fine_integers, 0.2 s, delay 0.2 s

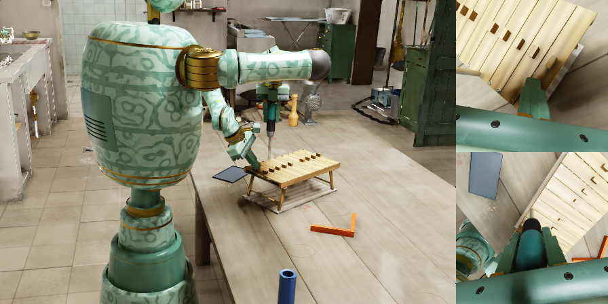R 440 -138 1030, 1 0 -100, 71 -71 0, 31. L 336 -176 891, 50 -29 -82, -85 -32 -41, 0. Base. Camera -815 -1275 1507, 64 69 -34, 74 -67 2
44035,-13830,103010,28996,12040,110,3090,33618,-17642,89148,-23145,17770,-9196,0,0,0,0

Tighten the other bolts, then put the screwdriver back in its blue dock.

44078,-13847,102566,29026,12025,84,0,33656,-17568,88959,-23168,17786,-9128,192,0,1,0
